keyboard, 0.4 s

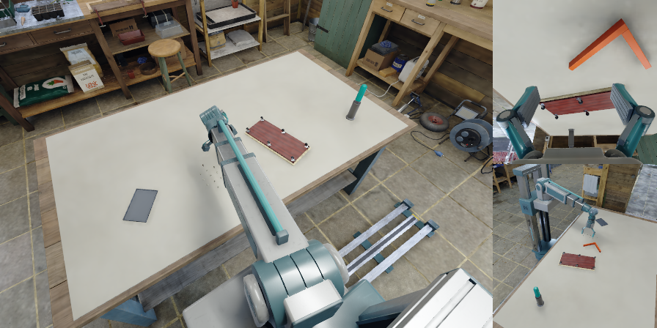R -51 791 690, 31 93 18, -52 1 85, 96. Base. Camera 902, 0 79 61, 100 0 0

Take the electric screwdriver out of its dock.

B 0 -48 0.0
